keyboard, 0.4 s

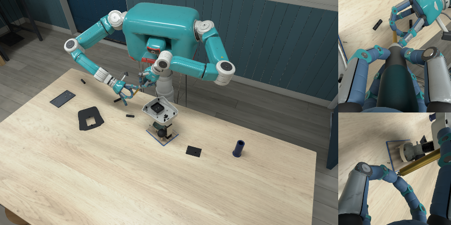R -227 917 970, 78 57 -24, -18 -17 -97, 0, tips 0 -5 111, 76 0 122, 0 6 111, -83 0 119. L -147 797 947, -56 81 17, -81 -57 8, 22, tips 0 20 122, 17 0 122, 0 -16 123, -18 0 123. Base. Camera 1079, -1 74 67, 100 1 0

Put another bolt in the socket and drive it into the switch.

L> a1 w4 i21 q32 l6 x15 thumb 0 0 -1
